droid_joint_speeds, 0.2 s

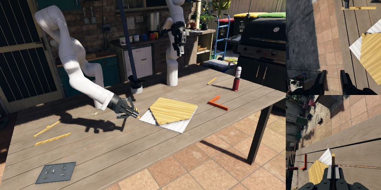R joints -42 37 -27 121 -74 38 76, 532 -264 167, 44 68 -59, -1 -65 -76, 4. L joints 100 1 67 97 3 45 69, 491 50 423, 54 -30 -79, -79 14 -59, 27. Camera 1196 -535 641, -80 39 -46, 47 88 -7

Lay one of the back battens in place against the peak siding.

[0.04, -0.08, -0.02, 0.01, -0.01, 0.00, -0.08, 1.00, -0.21, 0.37, 0.02, -0.03, -0.70, -0.28, -0.23, 0.70]
